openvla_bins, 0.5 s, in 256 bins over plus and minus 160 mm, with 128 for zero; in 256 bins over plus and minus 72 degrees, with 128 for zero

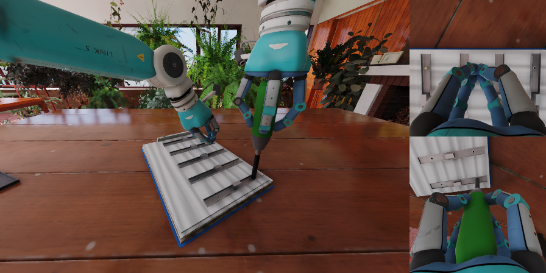R 104 -24 240, 0 90 43, 93 15 -33, 26, tips 0 -20 122, 20 0 122, 0 19 122, -21 0 122. L 16 7 398, 45 65 61, 88 -22 -42, 0, tips 0 5 122, 4 0 123, 0 -6 124, -4 0 124. Base. Head -24 25. Camera 221, 0 -91 -42

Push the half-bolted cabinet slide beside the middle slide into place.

128 128 128 128 128 128 23 128 128 128 128 128 128 128 128 128 128 128 128 128 137 133 128 128 128 0 128 128 128 128 128 128 128 128 128 128 128 128 128 128 128 128 128
